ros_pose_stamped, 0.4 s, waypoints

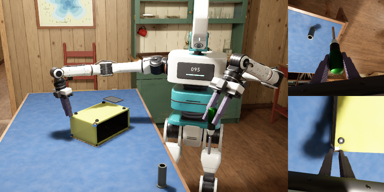R 317 -704 157, -10 16 -98, 43 90 11, 18. L 660 112 366, 43 -34 -84, 63 78 0, 38. Base. Camera 1759 126 829, -91 -24 -33, -26 97 1
right_pose: {position: {x: 0.3170, y: -0.7045, z: 0.1566}, orientation: {x: -0.214, y: -0.972, z: -0.070, w: 0.064}}
right_gripper: {position: 0.0182}
left_pose: {position: {x: 0.6603, y: 0.1122, z: 0.3656}, orientation: {x: 0.321, y: 0.903, z: -0.095, w: 0.270}}
left_gripper: {position: 0.0377}
base: {forward: 0.0000, left: 0.0000, turn_left: 0.000}

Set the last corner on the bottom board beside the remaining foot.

right_pose: {position: {x: 0.3167, y: -0.7044, z: 0.1567}, orientation: {x: -0.214, y: -0.972, z: -0.070, w: 0.064}}
right_gripper: {position: 0.0332}
left_pose: {position: {x: 0.6599, y: 0.1122, z: 0.3666}, orientation: {x: 0.321, y: 0.903, z: -0.095, w: 0.270}}
left_gripper: {position: 0.0005}
